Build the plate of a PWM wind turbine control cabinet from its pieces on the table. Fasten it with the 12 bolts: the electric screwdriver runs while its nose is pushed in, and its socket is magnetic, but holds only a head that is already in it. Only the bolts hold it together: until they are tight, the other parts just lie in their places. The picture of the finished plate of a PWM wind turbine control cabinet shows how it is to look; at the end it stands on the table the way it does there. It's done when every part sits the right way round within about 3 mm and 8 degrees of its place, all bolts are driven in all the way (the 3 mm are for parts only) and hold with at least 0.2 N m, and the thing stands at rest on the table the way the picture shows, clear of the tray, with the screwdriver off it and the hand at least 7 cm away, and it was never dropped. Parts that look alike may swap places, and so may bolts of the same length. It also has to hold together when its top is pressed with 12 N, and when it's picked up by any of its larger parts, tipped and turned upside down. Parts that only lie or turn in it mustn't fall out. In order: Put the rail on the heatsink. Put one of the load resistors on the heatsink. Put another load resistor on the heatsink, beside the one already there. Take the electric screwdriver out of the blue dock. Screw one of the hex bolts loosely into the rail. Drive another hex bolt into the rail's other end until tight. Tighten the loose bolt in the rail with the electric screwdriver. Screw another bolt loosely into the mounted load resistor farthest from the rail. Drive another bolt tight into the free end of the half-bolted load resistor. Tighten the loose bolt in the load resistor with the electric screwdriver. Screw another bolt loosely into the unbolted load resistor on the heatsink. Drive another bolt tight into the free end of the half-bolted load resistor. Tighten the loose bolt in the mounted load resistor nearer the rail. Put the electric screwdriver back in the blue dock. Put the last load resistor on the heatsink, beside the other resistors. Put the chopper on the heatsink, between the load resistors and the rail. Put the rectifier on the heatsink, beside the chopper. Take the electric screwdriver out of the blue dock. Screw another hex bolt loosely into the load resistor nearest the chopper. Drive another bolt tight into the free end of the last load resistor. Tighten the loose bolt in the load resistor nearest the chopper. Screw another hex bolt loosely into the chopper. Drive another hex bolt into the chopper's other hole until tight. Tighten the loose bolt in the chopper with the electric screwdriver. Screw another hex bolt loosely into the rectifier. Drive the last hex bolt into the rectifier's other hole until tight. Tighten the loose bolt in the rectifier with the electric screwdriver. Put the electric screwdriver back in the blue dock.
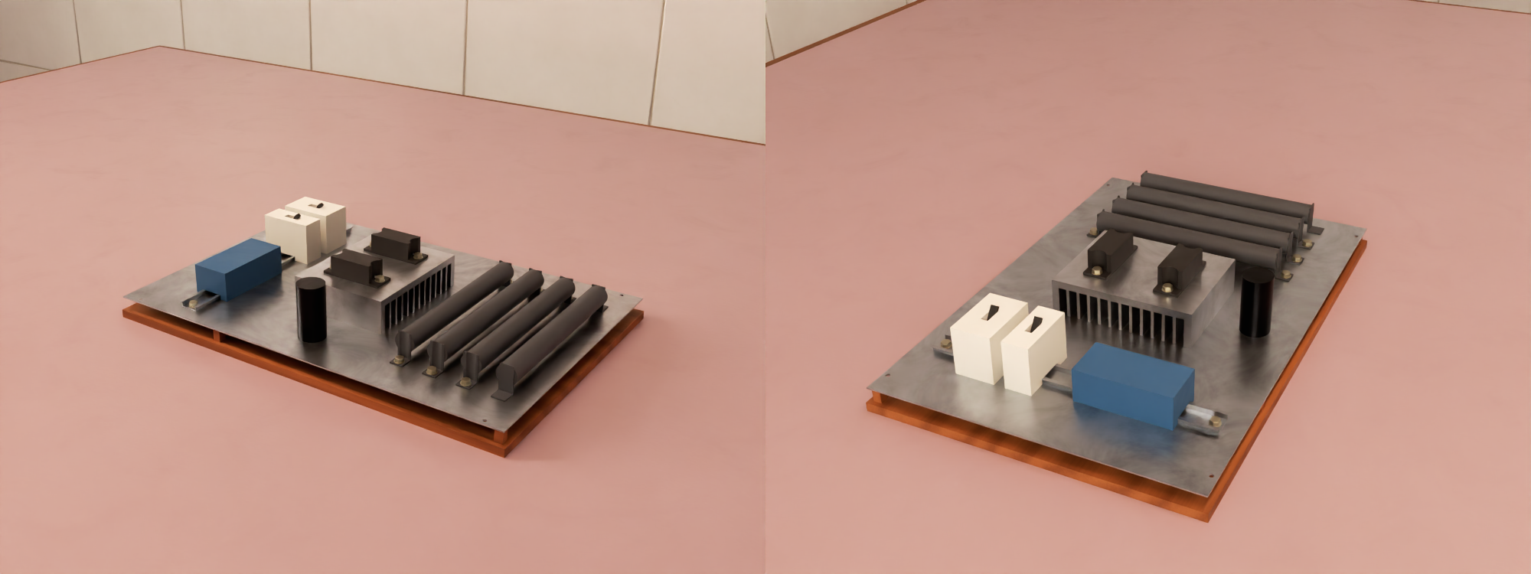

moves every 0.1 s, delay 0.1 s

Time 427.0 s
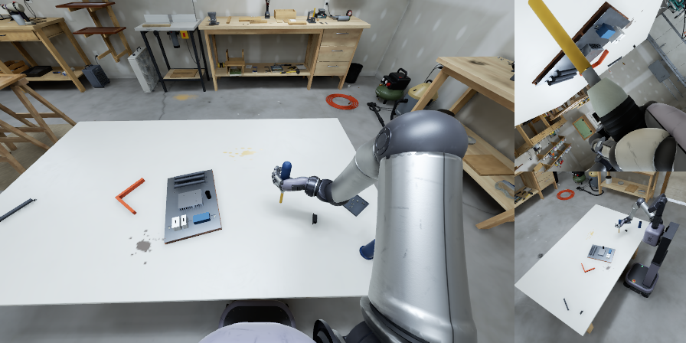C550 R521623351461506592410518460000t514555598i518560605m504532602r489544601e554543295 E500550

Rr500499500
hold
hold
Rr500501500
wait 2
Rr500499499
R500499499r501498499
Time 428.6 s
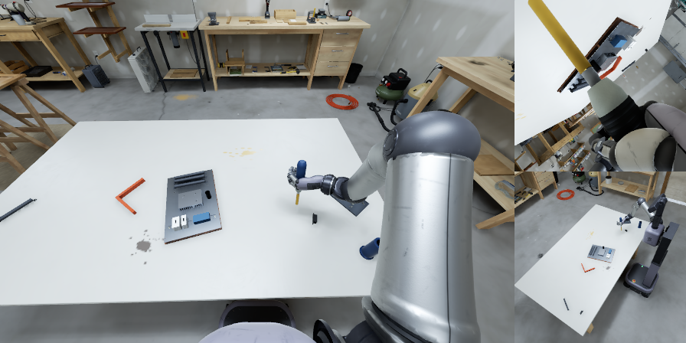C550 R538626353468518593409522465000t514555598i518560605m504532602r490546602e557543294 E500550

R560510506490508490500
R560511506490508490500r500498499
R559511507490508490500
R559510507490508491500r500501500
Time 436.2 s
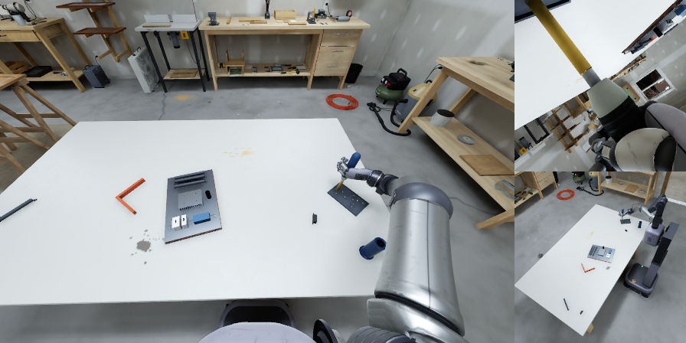C550 R593638376492507599402517490000t514555598i517560605m504532602r490546602e580580294 E500550

R505501498500521500500t501513492
R505501497500525500500
R505500496500526499500m500496497r500501501e503473495
R505500496500526499500r500503501
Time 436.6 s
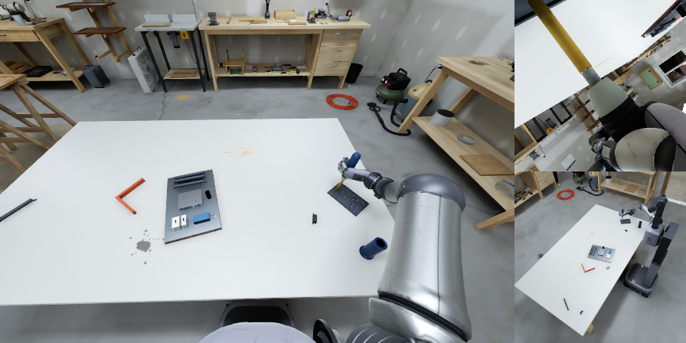C550 R595638376511507599402517510000t514555598i517560605m504533603r490544601e580573294 E500550

R506500495500526499500
R506500495500527500500m500497499
R505499495500524500500r500498499
R503499495500519500500
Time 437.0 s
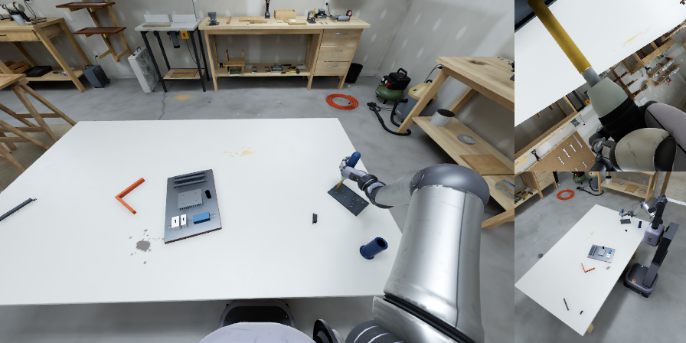C550 R598637375540506592409518538000t514555598i517560605m504532601r490546602e580565292 E500550

R501499496500513500500m500496498
R500498497m500496497r501500500
R500497498r500501501
R499495499
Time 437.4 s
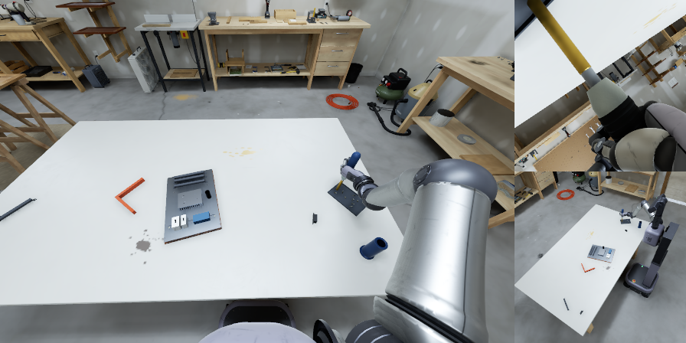C550 R600637373555506583417517553000t514555598i517560605m504532602r490544601e579562292 E500550

hold
R499494499r500501500
R499495499500499500500
R498496500500496500500m500497499
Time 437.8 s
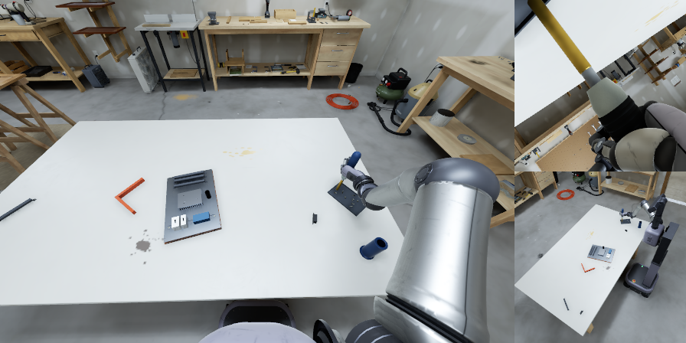C550 R600636373556506583418517554000t514555598i517560605m504532601r490546602e579561292 E500550

R497497501500490500500r500498499
R496498502500483500500r500497499
R495498503500478500500
R494498503499475500500r500501500
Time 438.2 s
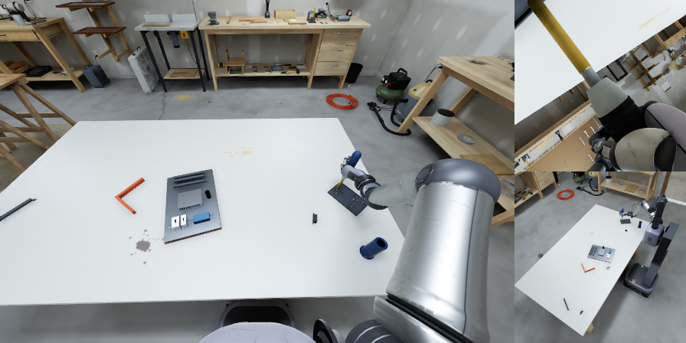C550 R599636373548506587413517547000t514555598i517560605m504532602r490545601e580562291 E500550

R492498503499474500500m500496497r500503501
R491499502499474500500
R491500501499474500500r500499500
R491500501500474501500m500497499r500497499
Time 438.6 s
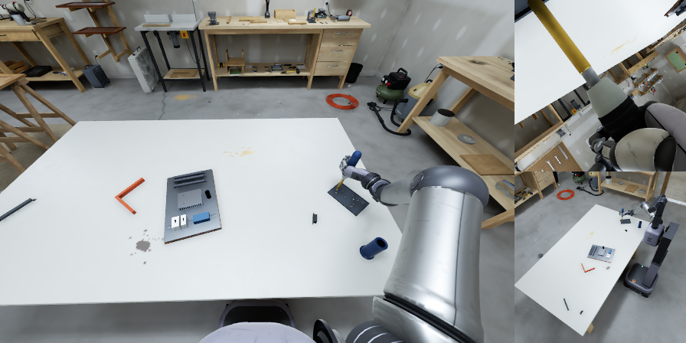C550 R596636375523506597404518521000t514555598i517560605m504532601r490546602e580567292 E500550

R492499500500476500500
R493499499499481500500r500501500
R494499498499487500500m500496497
Rr500502501
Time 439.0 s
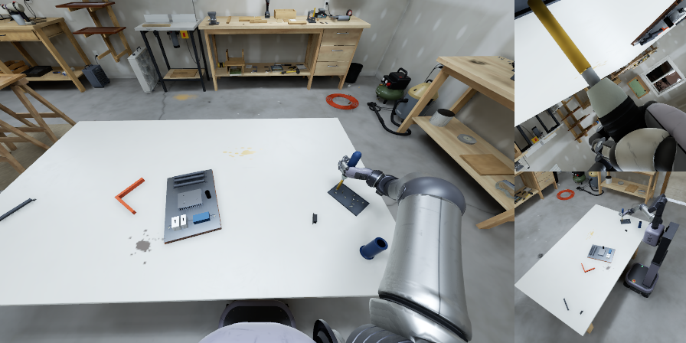C550 R593636376496506600402518495000t514555598i517560605m504532602r490544601e580576293 E500550

R497500499r500498499
R499501499m500497499
R500502499r500498499
R500502499r500500501
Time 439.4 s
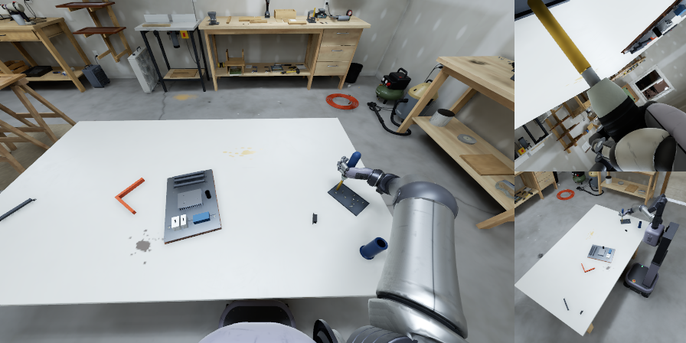C550 R592637376490507599402517489000t514555598i517560605m504532601r490544601e581579293 E500550

R500500499500502500500m500496498r500501501
R500500499500504500500r500502501
R502500499500510500500r500503501
R504500499500516499500r500502500
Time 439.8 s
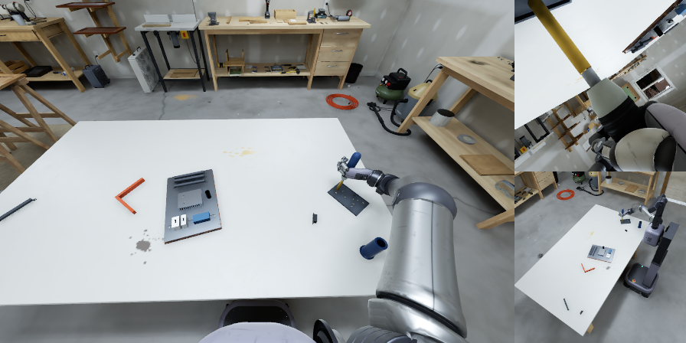C550 R593637376492507599402517491000t514555598i517560605m504532602r490545601e581580293 E500550

R505499498500522499500r500499500
R506499496500525499500r500497499
R506499495500526500500r500496499
R506499495500526500500m501496497r500501500e504477494
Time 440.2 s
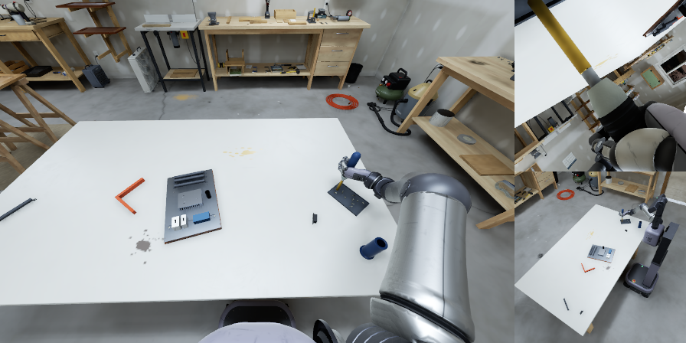C550 R595637376513506599402518511000t514555598i517560605m504532602r490546602e581571293 E500550

R505499495500526500500r500503501
R505499495499526500500m501495497r500504501
R504499495499523500500r500499500
R503499495499518500500r500497499
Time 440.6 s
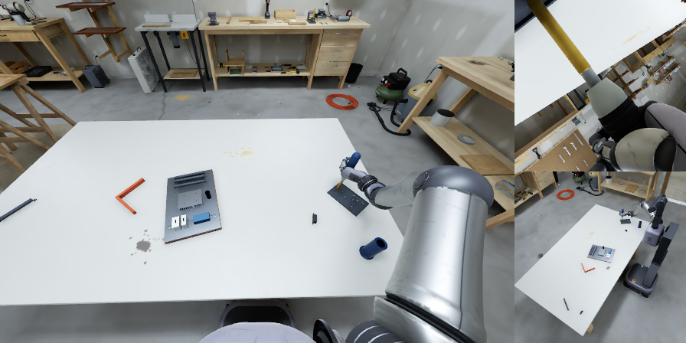C550 R598638374540506591409517539000t513555598i517560605m504531601r490547602e581565291 E500550

R501498496499513500500
R500498497r500500499
R500497498r500502501
R499495499r500502501
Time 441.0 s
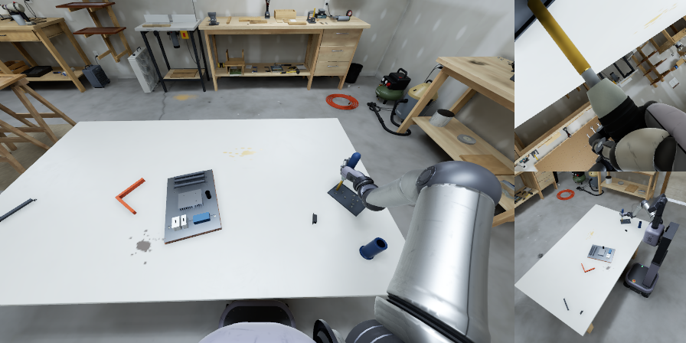C550 R600638373555507583417518553000t513555598i517560605m504531601r490544601e581563291 E500550

R499494499r500498499
Rt502513492r500499499
hold
Rr500499500
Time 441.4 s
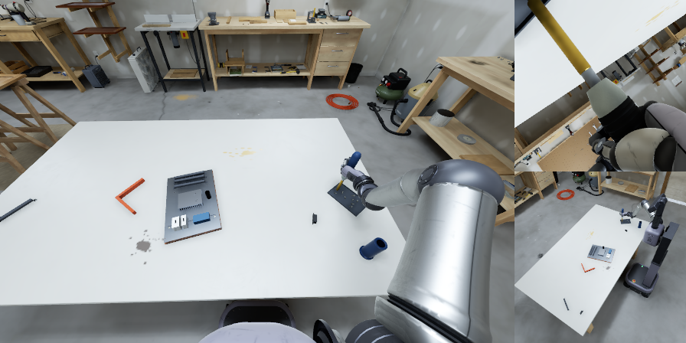C550 R600637373556507583418518554000t513555598i517560605m504531601r489545601e580562291 E500550

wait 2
Rr500501501
Rr500502501
R499498499t503513492r500503501
R499498499500499500500
R498498500500496500500r500500499
R497498501500492500500m500496498r500498499
R495498502500485500500r501497499
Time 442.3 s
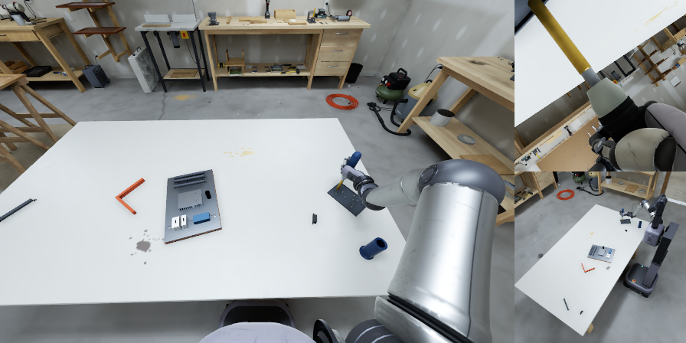C550 R600637373555506583417518553000t514555598i517560605m504531601r489547602e580562291 E500550

R494498503500480501500
R493498503500476501500m500497498
R492498503500474501500r500501500
R492499502500474500500
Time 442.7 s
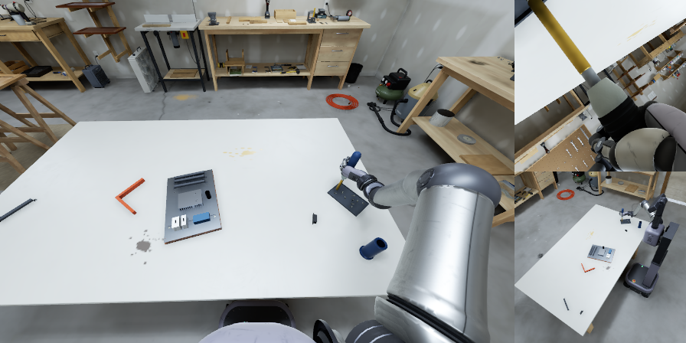C550 R598636374538506592409517537000t514555598i517560605m504532602r490544601e581564291 E500550

R491499501500474500500
R491499501499474500500r500499500
R491498501499475500500t501513492
R493498500499479500500
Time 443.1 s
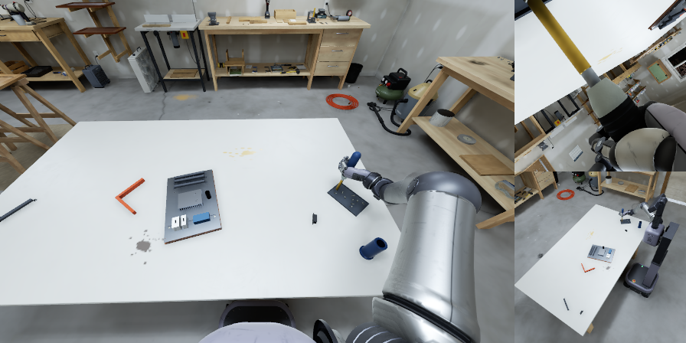C550 R595636375511506599402517509000t514555598i517560605m504532602r490545601e581571292 E500550

R494499499500485500500
R496499498500491500500r500501500
R497500498
R499500499
